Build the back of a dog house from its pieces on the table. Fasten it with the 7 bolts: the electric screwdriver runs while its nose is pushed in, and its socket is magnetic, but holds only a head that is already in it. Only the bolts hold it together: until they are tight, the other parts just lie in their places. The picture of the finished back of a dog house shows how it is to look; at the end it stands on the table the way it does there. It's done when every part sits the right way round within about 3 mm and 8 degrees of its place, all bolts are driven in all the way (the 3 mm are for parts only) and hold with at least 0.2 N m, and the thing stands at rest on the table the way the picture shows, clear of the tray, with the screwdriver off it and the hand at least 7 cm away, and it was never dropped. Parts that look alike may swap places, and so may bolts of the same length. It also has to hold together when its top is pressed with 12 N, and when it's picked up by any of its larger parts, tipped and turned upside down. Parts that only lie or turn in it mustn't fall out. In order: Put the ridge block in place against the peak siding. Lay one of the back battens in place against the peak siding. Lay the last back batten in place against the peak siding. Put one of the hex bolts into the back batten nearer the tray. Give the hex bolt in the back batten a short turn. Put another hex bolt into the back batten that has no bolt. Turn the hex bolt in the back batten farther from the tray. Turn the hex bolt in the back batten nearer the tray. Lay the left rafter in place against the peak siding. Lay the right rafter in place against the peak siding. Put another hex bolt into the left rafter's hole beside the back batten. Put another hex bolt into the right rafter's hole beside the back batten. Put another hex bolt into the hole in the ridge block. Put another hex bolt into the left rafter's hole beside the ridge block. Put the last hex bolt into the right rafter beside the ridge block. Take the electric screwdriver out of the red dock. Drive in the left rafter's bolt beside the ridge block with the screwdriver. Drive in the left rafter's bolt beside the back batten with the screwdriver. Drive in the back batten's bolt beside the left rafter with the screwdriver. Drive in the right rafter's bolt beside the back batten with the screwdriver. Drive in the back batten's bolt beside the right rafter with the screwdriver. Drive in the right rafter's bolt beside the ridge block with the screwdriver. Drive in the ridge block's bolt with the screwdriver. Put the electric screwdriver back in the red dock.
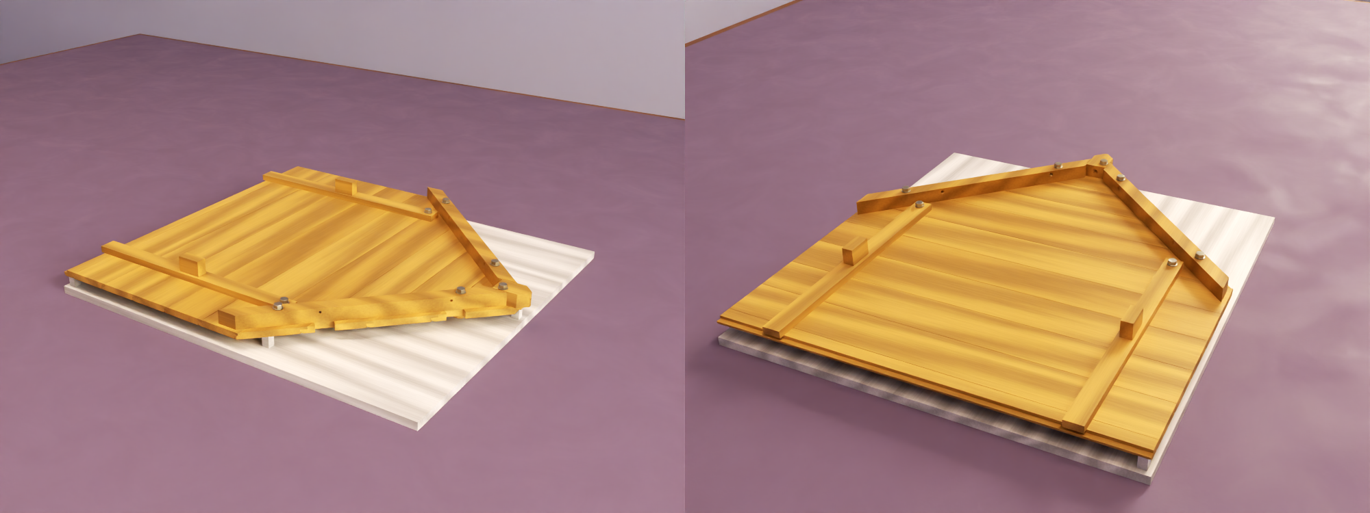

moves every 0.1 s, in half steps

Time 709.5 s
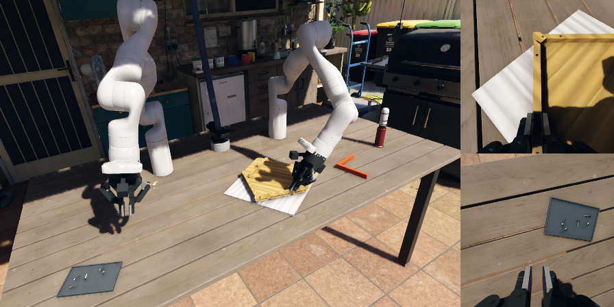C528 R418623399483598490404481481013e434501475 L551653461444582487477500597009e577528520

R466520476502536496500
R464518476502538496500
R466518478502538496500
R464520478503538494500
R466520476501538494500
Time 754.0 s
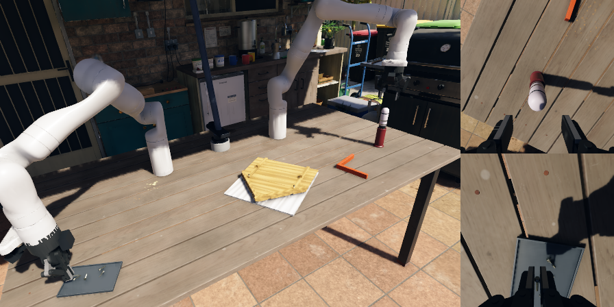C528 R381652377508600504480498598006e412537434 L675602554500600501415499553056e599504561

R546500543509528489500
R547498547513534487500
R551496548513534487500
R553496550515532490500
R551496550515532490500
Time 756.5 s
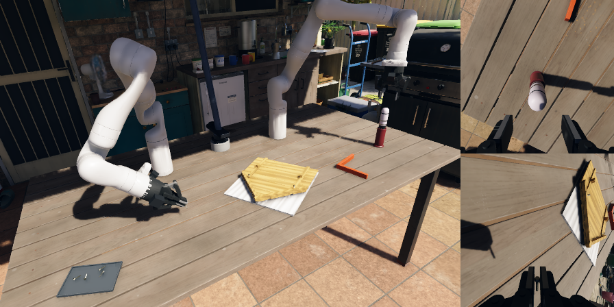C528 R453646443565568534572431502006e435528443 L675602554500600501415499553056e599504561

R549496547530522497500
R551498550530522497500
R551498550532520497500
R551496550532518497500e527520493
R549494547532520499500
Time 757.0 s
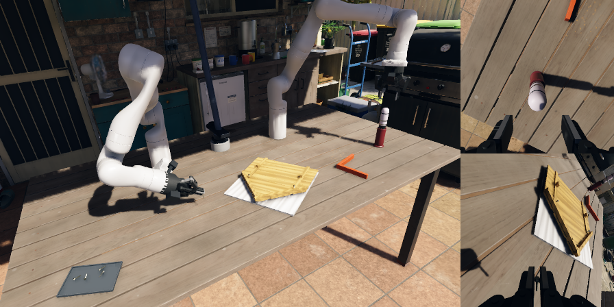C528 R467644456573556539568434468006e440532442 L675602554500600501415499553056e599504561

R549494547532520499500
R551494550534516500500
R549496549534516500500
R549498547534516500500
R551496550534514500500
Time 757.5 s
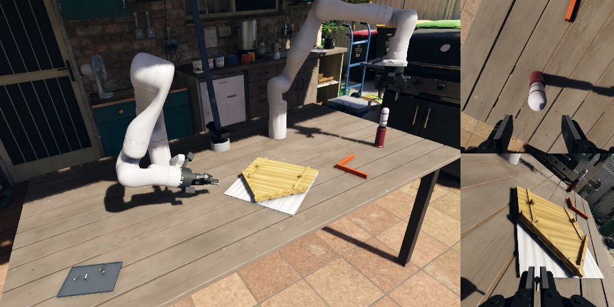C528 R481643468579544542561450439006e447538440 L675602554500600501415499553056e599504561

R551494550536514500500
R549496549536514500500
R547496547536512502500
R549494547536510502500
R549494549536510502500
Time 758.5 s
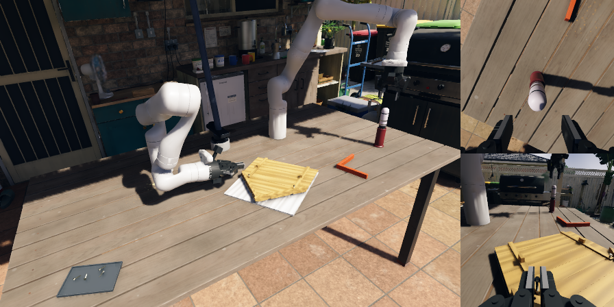C528 R505642491586518547548499412006e462557438 L675602554500600501415499553056e599504561

R505522507504502500500
R500522500
R500516498
R500510498
R500506500
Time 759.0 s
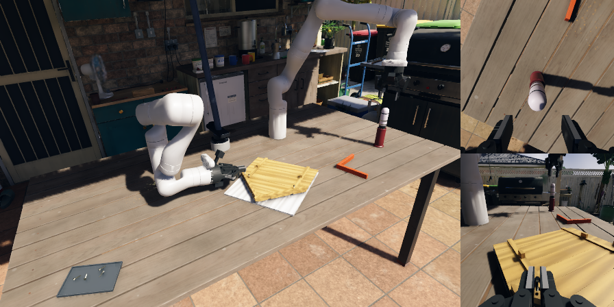C528 R506646491587518547547500412006e463563436 L675602554500600501415499553056e599504561

hold
hold
hold
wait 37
R500502500
R500504500
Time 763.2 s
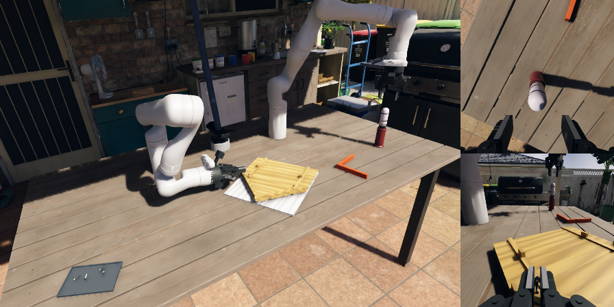C528 R506647491587518547547500412006e463563436 L675602554500600501415499553056e599504561

R500506500
R500506500
R500506500
R500506500
R500506500
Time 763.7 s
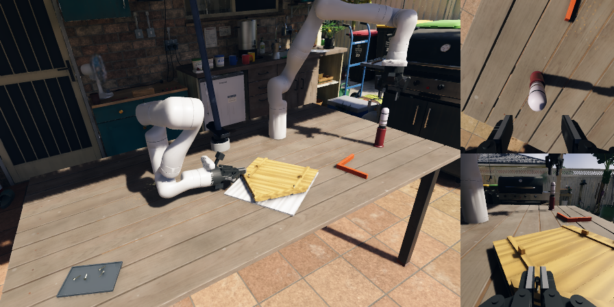C528 R506648491587518547547500412006e464565436 L675602554500600501415499553056e599504561

R500506500
R500506500
R500504500
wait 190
R500500500500500500508
hold
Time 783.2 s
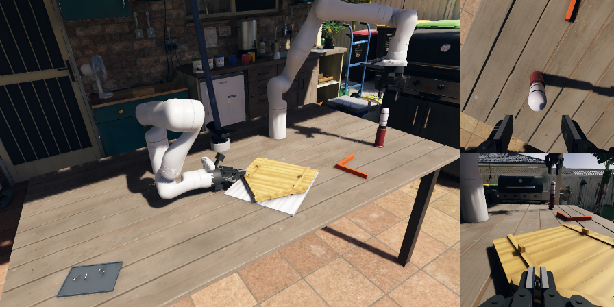C528 R506649492587518547547500412006e464566435 L675602554500600501415499553056e599504561

hold
hold
hold
hold
R500498500
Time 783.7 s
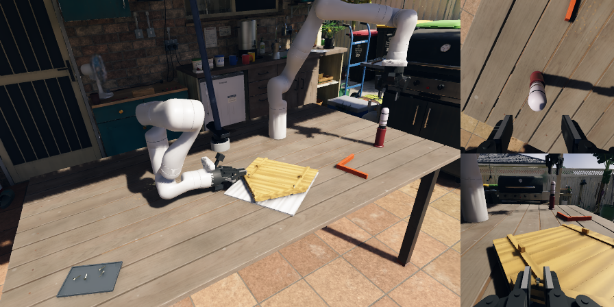C528 R506649492587518547547500412014e464566435 L675602554500600501415499553056e599504561

R500492500
R500482500
R500472498
R496470496496498500500
R491480491492498499500
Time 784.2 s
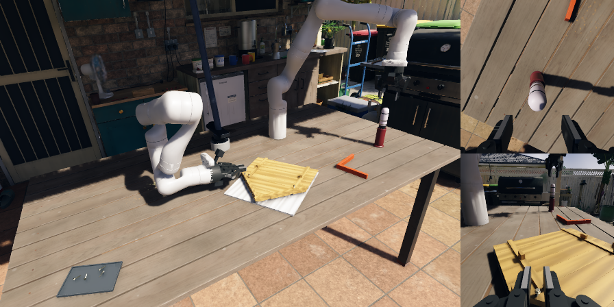C528 R506645491587518546547500412014e463560437 L675602554500600501415499553056e599504561

R482492482484498498500
R471498473476496497500e486474502
R463500466470492497500
R460502464464490494500
R456504461462488496500
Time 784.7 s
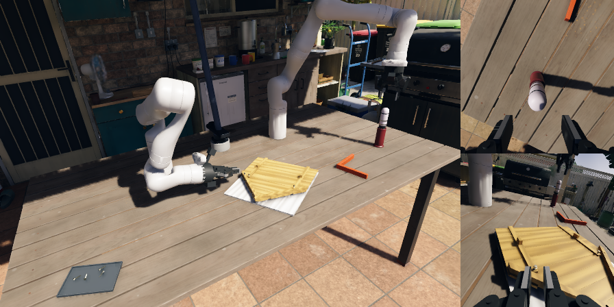C528 R498643484585526546551477417014e458552437 L675602554500600501415499553056e599504561

R456504459464488496500
R458502457464488496500
R456506459464488496500
R456504459464486496500
R454504459464486498500
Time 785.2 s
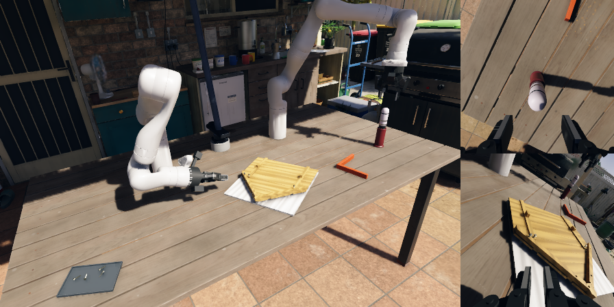C528 R486644474581538544558450436014e449543438 L675602554500600501415499553056e599504561

R454502459464484498500
R456502459466484498500
R456502459466482498500
R456502459466482498500
R456502457468482499500
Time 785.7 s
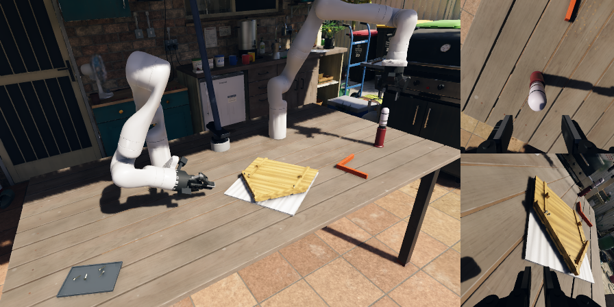C528 R473645464576551541564432465014e443535440 L675602554500600501415499553056e599504561

R456502457468480499500
R456504459468480499500e487486507
R456504459468480499500
R456504459468478499500
R456502461468476499500
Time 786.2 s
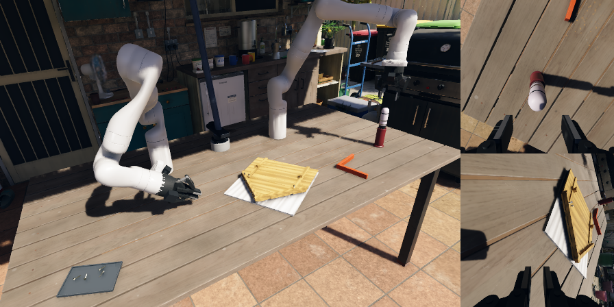C528 R461646453569561538566425500014e438531442 L675602554500600501415499553056e599504561

R458502461470476499500
R456504459470478501500
R456504461472476501500
R456502459472476501500
R456502459472474501500
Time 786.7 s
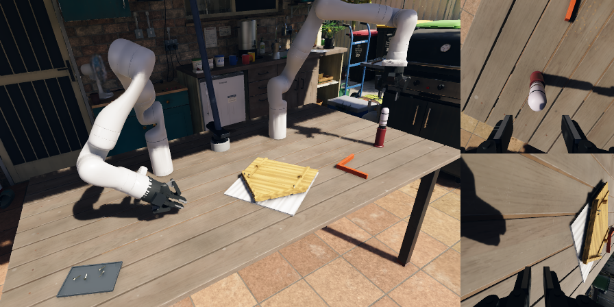C528 R449648442562571534562429535014e433527443 L675602554500600501415499553056e599504561

R456502457472474501500
R456504459472474501500
R454504459474472501500
R456502459474472501500
R456502459475472503500
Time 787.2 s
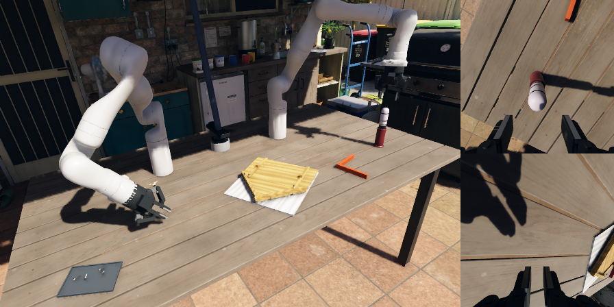C528 R437649432554578530550441563014e428526443 L675602554500600501415499553056e599504561

R454504459475472503500
R456504459475470503500
R454502459475470503500
R456500459477470504500
R454502459477468504500
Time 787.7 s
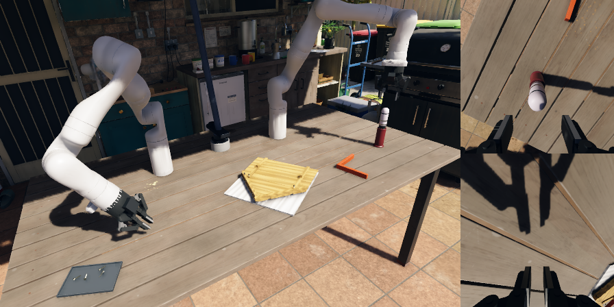C528 R424650421545586525530459586014e423525443 L675602554500600501415499553056e599504561

R456502459479468506500
R454502459479468506500
R456502459479468506500e492506495
R454504461481468506500
R456502459481468506500
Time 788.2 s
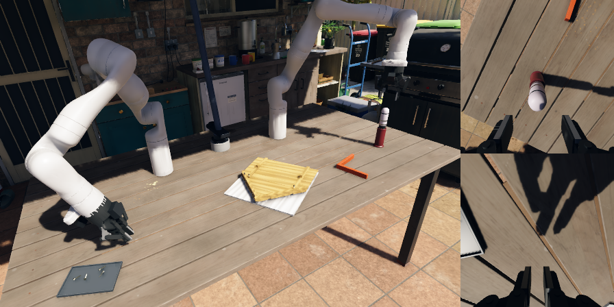C528 R410651408533592519500479598014e420527441 L675602554500600501415499553056e599504561

R454502459483468506500
R456502459483466506500
R456504459483466506500
R452500459485466508500
R456502459487466509500
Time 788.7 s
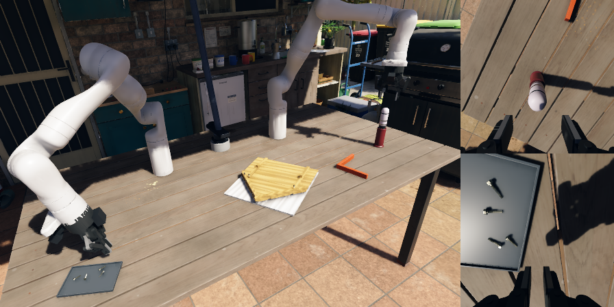C528 R397652396522597514470493595014e416529439 L675602554500600501415499553056e599504561

R458502459485466508500
R454502461487466509500
R456500459487464509500
R456502459489466509500
R456502459489466511500
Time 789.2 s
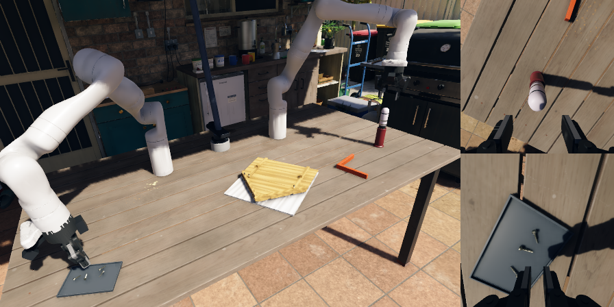C528 R385652385511599508441500581014e411532437 L675602554500600501415499553056e599504561

R464504464491470509500
R471506473493478507500
R478512484495486506500
R489516491498492504500
R498518496
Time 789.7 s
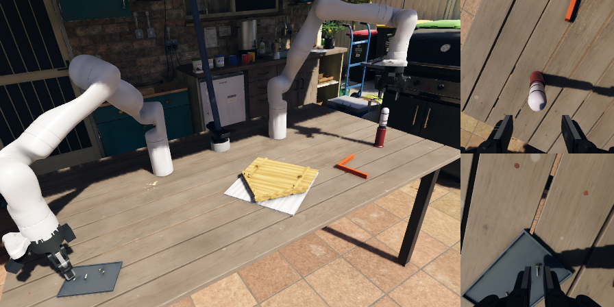C528 R378654378504600504427500568014e409535435 L675602554500600501415499553056e599504561

R500516498
R502510498
hold
R500502500
hold
hold
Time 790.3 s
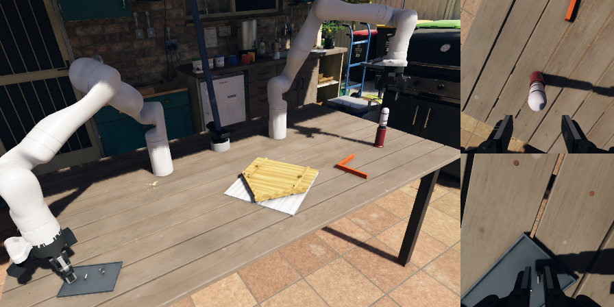C528 R378657377504600504427500568014e409536434 L675602554500600501415499553056e599504561

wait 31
R500502500
R500504500500498500500
R500506500500496500500
R500508500500496500500
R500510500
